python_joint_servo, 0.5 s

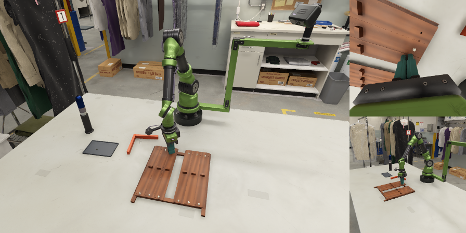R joints 22 23 19 127 -18 40 -130, 317 -21 26, -3 5 -100, -85 -53 0, 6. Camera 987 174 691, -80 -21 -56, -24 97 -2
arm.servo_j([0.389, 0.395, 0.326, 2.216, -0.312, 0.690, -2.273])
arm.gripper.move(0.006)

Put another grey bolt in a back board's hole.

arm.gripper.move(0.024)
